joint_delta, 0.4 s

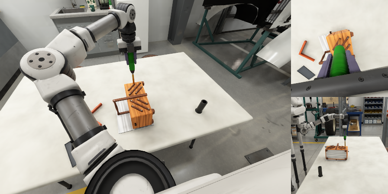R joints -32 112 87 79 69 97 -47, 803 -97 329, 0 -1 -100, -2 -100 1, 32. Torso joints 642. Base. Head -16 49. Camera 245 -21 670, 63 -18 -76, -27 -96 0

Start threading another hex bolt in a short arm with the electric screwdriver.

R501497504500502499500490 B500500500 E500500
